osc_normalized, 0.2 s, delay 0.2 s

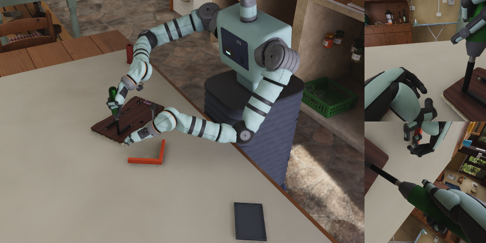R 670 -82 165, 76 -45 -47, 42 89 -17, 0, tips 56 79 66, 17 27 68, 4 21 56. L 611 23 41, 15 -64 -75, -97 -23 1, 5, tips 15 -27 90, 15 -52 91, 5 -36 62. Base. Camera 1012 1149 1003, -40 -70 -59, -87 49 0

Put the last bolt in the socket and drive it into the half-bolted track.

[-0.001, -0.001, -0.004, 0.000, 0.000, 0.000, 1.00, 0.000, 0.000, 0.000, 0.000, 0.000, 0.000, 0.000, 0.000, 0.000, 0.000, 0.000, 0.000, 0.000, 0.000, 0.000, 0.88, 0.000, 0.000, 0.000, 0.000, 0.000, 0.000, 0.000, 0.000, 0.000, 0.000, 0.000, 0.000]
